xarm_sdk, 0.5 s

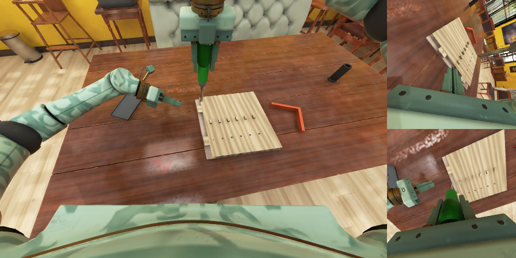R 511 -28 274, -1 -1 -100, 0 -100 1, 37. L 527 66 96, 1 -85 -52, -66 -40 63, 2. Base. Head 0 60. Camera 175 0 500, 50 0 -87, 0 -100 0
right.set_servo_cartesian([510.8, -28.0, 274.3, 179.6, 0.8, 0.1])
right.set_gripper_position(286)
left.set_servo_cartesian([526.6, 65.7, 96.4, 129.5, -34.8, -24.5])
left.set_gripper_position(13)
base.move(0.0, 0.0, 0.0)
head.move(0.1, 59.9)

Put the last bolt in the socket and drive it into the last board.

right.set_servo_cartesian([510.5, -27.9, 275.7, 179.7, 0.8, 0.1])
right.set_gripper_position(157)
left.set_servo_cartesian([521.1, -1.2, 105.1, 150.4, -71.7, -58.5])
left.set_gripper_position(0)
base.move(0.0, 0.1, 0.0)
